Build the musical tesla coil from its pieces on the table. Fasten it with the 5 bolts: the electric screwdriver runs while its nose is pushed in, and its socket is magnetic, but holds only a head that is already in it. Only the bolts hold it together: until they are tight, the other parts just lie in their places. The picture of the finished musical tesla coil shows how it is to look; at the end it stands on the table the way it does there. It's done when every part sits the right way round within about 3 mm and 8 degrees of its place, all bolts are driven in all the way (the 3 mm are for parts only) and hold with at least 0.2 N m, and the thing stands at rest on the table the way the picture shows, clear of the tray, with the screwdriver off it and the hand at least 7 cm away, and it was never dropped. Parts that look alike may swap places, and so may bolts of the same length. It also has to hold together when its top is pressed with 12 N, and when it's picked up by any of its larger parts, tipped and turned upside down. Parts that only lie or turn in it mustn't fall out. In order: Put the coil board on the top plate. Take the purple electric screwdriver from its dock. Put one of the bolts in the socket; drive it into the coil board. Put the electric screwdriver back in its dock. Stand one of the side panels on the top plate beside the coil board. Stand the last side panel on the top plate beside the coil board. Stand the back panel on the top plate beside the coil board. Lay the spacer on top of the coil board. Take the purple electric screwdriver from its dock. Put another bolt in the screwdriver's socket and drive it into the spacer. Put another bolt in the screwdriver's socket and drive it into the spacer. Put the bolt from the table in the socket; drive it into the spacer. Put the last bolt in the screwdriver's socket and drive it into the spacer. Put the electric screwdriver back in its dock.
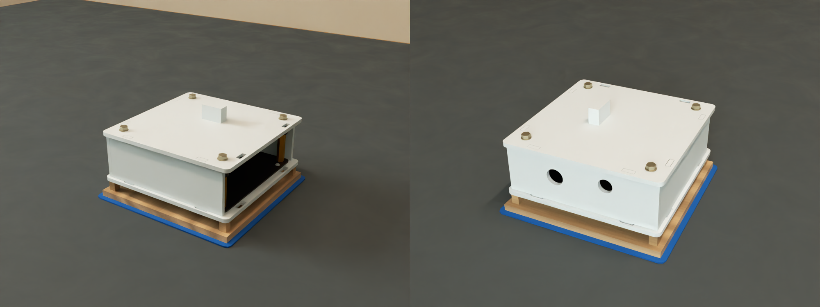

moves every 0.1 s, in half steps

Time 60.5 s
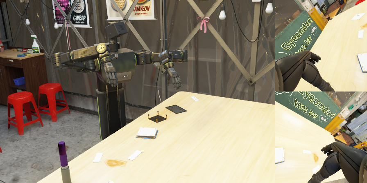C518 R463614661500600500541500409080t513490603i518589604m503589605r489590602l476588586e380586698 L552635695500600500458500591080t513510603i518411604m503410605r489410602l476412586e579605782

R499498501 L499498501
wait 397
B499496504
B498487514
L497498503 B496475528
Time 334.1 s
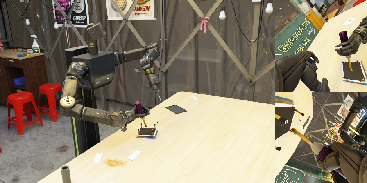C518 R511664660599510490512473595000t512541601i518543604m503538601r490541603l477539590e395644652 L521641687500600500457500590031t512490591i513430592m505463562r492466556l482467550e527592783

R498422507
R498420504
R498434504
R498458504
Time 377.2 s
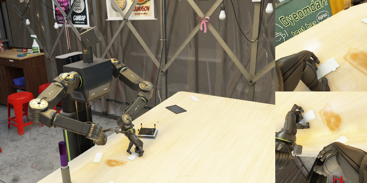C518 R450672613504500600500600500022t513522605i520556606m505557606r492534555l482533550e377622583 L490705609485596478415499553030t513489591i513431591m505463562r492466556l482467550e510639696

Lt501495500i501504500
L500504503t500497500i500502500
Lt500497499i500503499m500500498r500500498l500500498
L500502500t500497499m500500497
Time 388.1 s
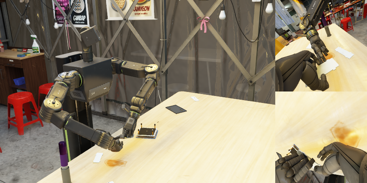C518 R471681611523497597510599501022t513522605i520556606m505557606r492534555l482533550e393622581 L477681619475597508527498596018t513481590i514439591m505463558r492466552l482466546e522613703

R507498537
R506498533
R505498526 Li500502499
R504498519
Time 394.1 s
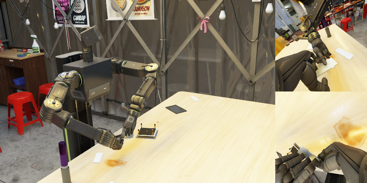C518 R472681614523497597510599501000t513533604i520544606m505545605r492535550l482534546e393622581 L477678619475597509527498596030t512490591i513432591m505463562r492466555l482467549e522612703

R514496476489492494500t502505499 L503448506
R530494480481486488500 L498448510
R543492484474480484500 L492450518499498499500
R554490488468476481500 L486452532499496499500e508450517
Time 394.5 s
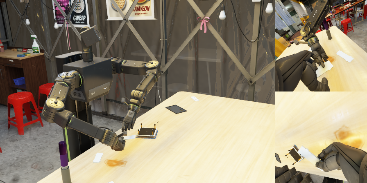C518 R475680610517504598515599493000t513533605i520544606m505545605r492535550l482534546e397621581 L477670620476597508526499596030t512490591i513432591m505463562r492466555l482467549e523607705

R558488492464474479500t501505498 L481458550499492496500
R561486492463474478500 L479464566500490494500
R561486492463474478500 L486472579502486493500
R561486492463474478500 L500476585500482492500
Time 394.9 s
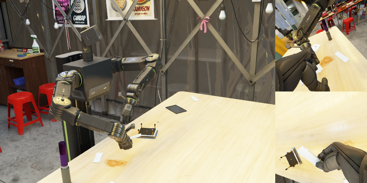C518 R484679608504522597529593478000t513533604i520544606m505545605r492535550l482534546e406619581 L475664628478597506521499598030t512490591i513432591m505463562r492466555l482467549e525597710

R562486494461474479500 L517482585499478490500
R564488495461474479500e559478508 L534488580500478489500
R562488496463472478500 L551494572500476489500e517480571
R561488495461472476500 L569502562500476489500
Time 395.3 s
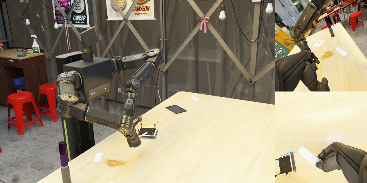C518 R494679607494542591543583465000t513533604i520544606m505545605r492535550l482534546e415616582 L480662640483599503509498600030t512490591i513432591m505463562r492466555l482467549e528592721

R558486495463472478500 L580506551500478489500
R557488493463474478500 L585512541500480489500
R555488495463474478500 L590516531502482490500
R555490495463474478500 L591516521500482492500
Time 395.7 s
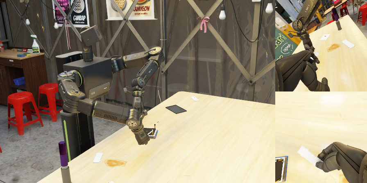C518 R503677605487560579559569457000t513533604i520544606m505545605r492535550l482534546e422612584 L493663647488599501497498600030t512490591i513432591m505463562r492466555l482467549e531591732

R557492496463474478500 L594518516500482492500e505504534
R557490496463474478500 L596520509500484492500
R557490496463474478500 L597520505500484492500
R555490498463474478500t500505499 L598522502500486492500
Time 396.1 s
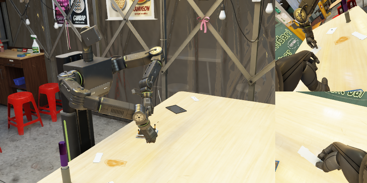C518 R512677603485577562572552454000t513533604i520544606m505545605r492535550l482534546e429610587 L509667648492600501488498599030t512490591i513432591m505463562r492466555l482467549e531592737

R555492498463472478500 L595524499500486492500
R557490496463472478500 L592524493499488493500
R557490496463472478500 L591524489499488493500
R555490498464472476500 L591526483499490493500e501514480
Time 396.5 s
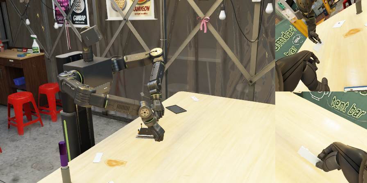C518 R522676602486589543584534458000t513533605i520544606m505545605r492535550l482534546e435608590 L524671647496600500481499598030t512490591i513432591m505463562r492466555l482467549e532595738

R554490496463472475500 L590526482500490494500
R553492495463474475500 L587526479500492494500
R553492495463474478500 L583524477500492494500
R553490495464474479500 L576522478499494496500
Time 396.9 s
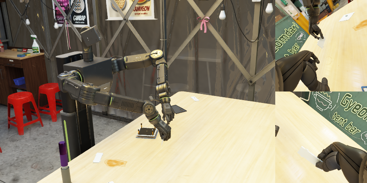C518 R531675600493597522593515466000t513533605i520544606m505545605r492535550l482534546e439608593 L538675644498600500477499597030t512490591i513432591m505463562r492466555l482467549e532597734

R548490496468476481500 L564520481499494496500
R535494497475482485500 L547514486
R523496498483488488500t501505498 L529508490
hold
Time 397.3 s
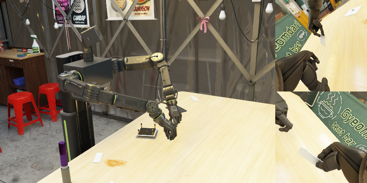C518 R538674598500600507597502476000t513533605i520544606m505545605r492535550l482534546e443608596 L547678641499600500474500597030t512490591i513432591m505463562r492466555l482467549e532601731

hold
hold
R499498501499500499500
hold
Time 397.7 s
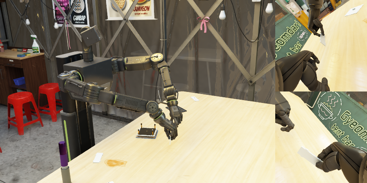C518 R538674598501600505597500477000t513533604i520544606m505545605r492535550l482534546e443608596 L548678641500600500474500597030t512490591i513432591m505463562r492466555l482467549e532602730

hold
hold
hold
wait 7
B498502500
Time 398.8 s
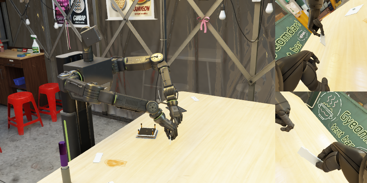C518 R539674598501600505597500477000t513533604i520544606m505545605r492535550l482534546e443608596 L548678641500600500474500597030t512490591i513432591m505463562r492466555l482467549e532602730

B492507500
L497498503 B484515500
B475523500
B467530500
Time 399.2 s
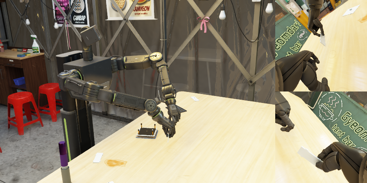C518 R536674608501600505597500477000t513533604i520544606m505545605r492535550l482534546e441607604 L546678651500600500474500597030t512490591i513432591m505463562r492466555l482467549e530602739

B460536500
L498498504 B455541499
B453543499
B452543500
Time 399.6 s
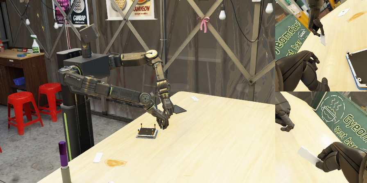C518 R530674634501600505597500477000t513533604i520544606m505545605r492535550l482534546e435607628 L540678677500600500474500597030t512490591i513432591m505463562r492466555l482467549e525602763

B453542500
B456540500
B461535500
B468529500
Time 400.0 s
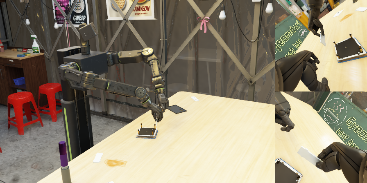C518 R524674659501600505597500477000t513533604i520544606m505545605r492535550l482534546e430608653 L534678701500600500474500597030t512490591i513432591m505463562r492466555l482467549e519602787

B476522500
B485514500
B493506500
hold
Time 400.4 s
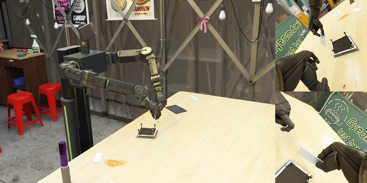C518 R523674666501600505597500477000t513533604i520544606m505545605r492535550l482534546e428608663 L533678708500600500474500597030t512490591i513432591m505463562r492466555l482467549e517602797

hold
hold
Rt500504499
hold
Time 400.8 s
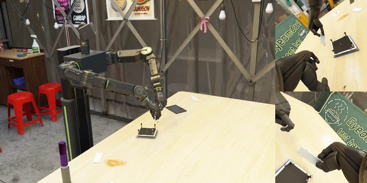C518 R523674665501600505597500477000t513532604i520544606m505545605r492535550l482534546e428607663 L532678708500600500474500597030t512490591i513432591m505463562r492466555l482467549e517602797

hold
Rt501505499
hold
hold
